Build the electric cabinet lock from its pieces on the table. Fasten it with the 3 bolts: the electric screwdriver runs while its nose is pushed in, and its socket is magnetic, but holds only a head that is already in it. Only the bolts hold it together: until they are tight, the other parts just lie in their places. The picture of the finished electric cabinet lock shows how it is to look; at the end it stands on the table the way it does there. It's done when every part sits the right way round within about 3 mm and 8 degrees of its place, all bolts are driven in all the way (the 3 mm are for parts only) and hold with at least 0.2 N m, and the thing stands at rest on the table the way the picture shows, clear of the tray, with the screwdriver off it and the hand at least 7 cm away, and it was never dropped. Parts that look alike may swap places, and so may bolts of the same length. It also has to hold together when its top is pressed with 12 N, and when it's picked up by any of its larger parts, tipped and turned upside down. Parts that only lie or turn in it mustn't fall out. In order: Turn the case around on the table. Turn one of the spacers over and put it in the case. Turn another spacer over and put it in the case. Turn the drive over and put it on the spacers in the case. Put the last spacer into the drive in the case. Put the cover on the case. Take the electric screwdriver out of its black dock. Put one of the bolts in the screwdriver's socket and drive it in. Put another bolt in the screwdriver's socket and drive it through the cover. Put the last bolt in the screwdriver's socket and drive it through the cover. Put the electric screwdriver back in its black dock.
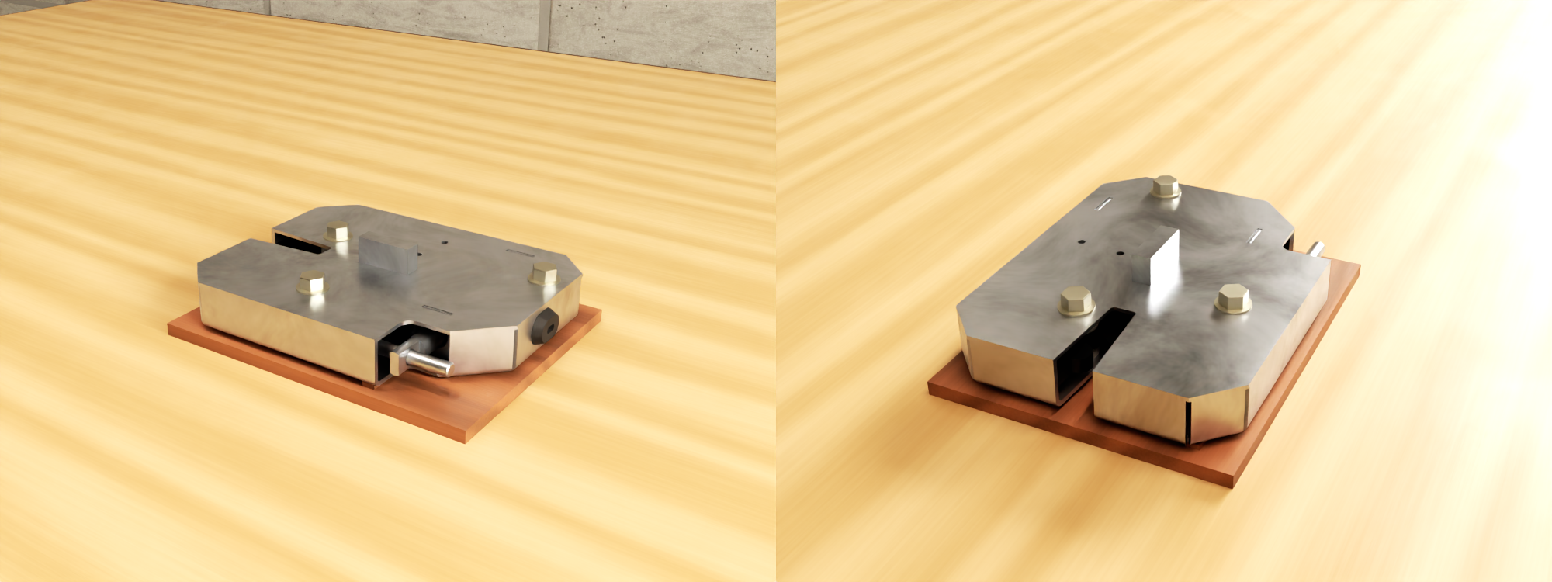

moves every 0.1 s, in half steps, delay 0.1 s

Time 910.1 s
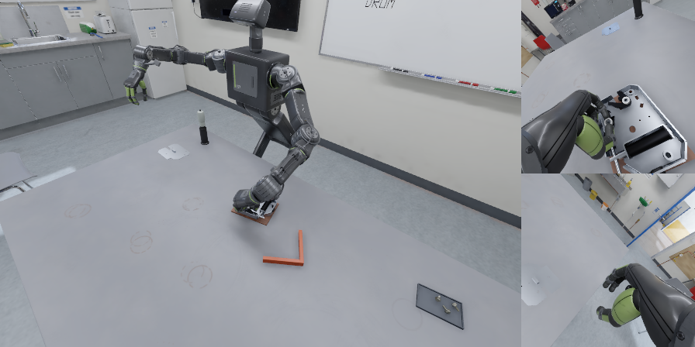C539 R351620542500600500455500410037t515521624i524573625m506573625r490540566l479539559e382589635 L492675412511598517590497457004t518466606i519440608m506455563r490457556l478458551e546619453

L502498502
L500500502
L500504502
hold
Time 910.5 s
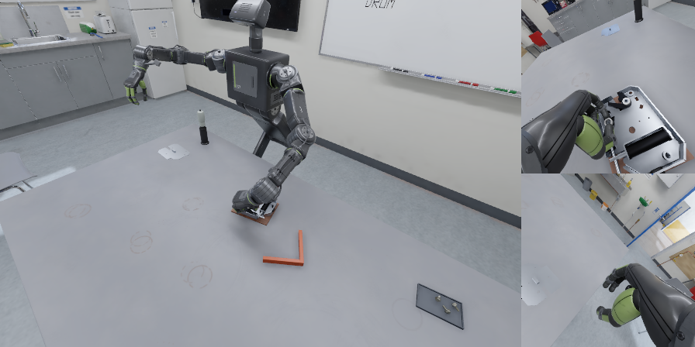C539 R351620542500600500455500410037t515521624i524573625m506573625r490540566l479539559e382588635 L492675412514597520590496457004t518466606i519440608m506455563r490457556l478458551e542618452

hold
hold
L502500502
hold
